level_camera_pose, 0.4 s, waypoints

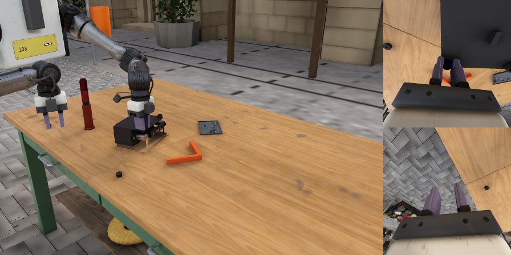R -470 430 1073, 0 100 0, 92 0 38, 32. L -192 489 1187, 0 100 0, 52 0 85, 19. Base. Camera 1363, -1 39 92, 100 2 0
R383608518500600500592500538032 L452622547500600500552500585019 B500500500

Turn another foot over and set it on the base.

L452622547500600500552500585031
